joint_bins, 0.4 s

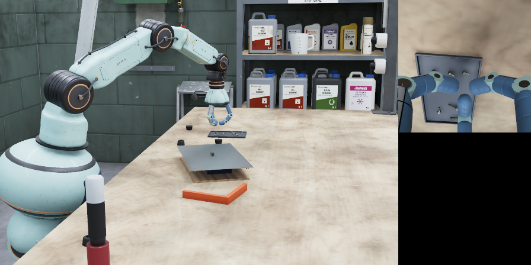R joints -56 52 58 -11 64 -6, 347 545 796, 1 -1 -100, 40 92 0, 14, tips 0 -16 133, 12 8 132, -13 7 132. Torso joints 155. Base. Camera 687 -1643 1244, -18 96 -21, 98 18 -1

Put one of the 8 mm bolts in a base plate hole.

128 129 130 128 126 127 29 128 128 128 128 128 128 128 128 128 128 128 128 128
